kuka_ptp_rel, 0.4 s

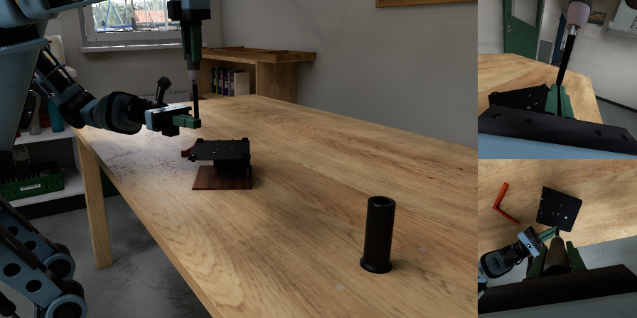R joints 125 56 -85 121 -78 99 66, 412 -245 299, 1 0 -100, 0 -100 0, 35. L joints 52 3 -67 92 -131 11 -21, 410 -237 142, 29 -96 -1, -96 -29 0, 3. Torso joints 434. Base. Camera 50 -1098 356, 46 83 -31, 87 -49 -2

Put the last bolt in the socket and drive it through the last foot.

R: GRIP(0.0)
L: PTP_REL {A1 0.58, A2 0.36, A3 -0.91, A4 -0.66, A5 0.83, A6 -1.18, A7 -0.18}
L: GRIP(5.4)
